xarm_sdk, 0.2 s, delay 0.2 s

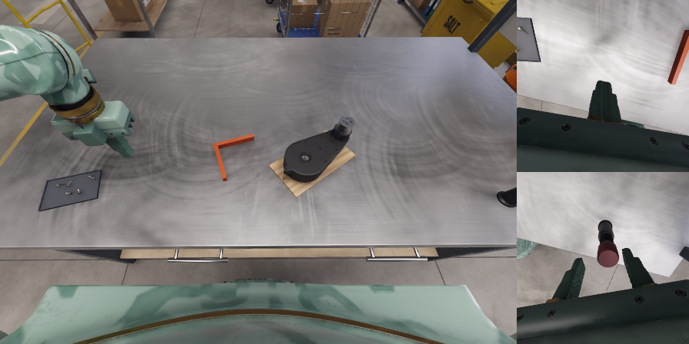R 377 -684 989, 0 0 -100, 50 -86 0, 56. L 432 299 913, 0 -1 -100, 9 -100 1, 0. Base. Head 0 60. Camera 163 0 1284, 50 0 -87, 0 -100 0
right.set_servo_cartesian([377.5, -683.9, 989.4, 179.9, -0.2, 30.2])
right.set_gripper_position(430)
left.set_servo_cartesian([432.0, 299.3, 912.9, 179.3, -0.1, 5.3])
left.set_gripper_position(0)
base.move(0.0, 0.0, 0.0)
head.move(0.0, 59.9)

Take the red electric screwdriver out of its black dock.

right.set_servo_cartesian([376.9, -690.6, 970.8, 179.9, -0.2, 30.2])
left.set_servo_cartesian([432.2, 299.5, 912.8, 179.3, -0.1, 5.3])
base.move(0.0, 0.1, 0.0)
head.move(-0.2, 59.8)
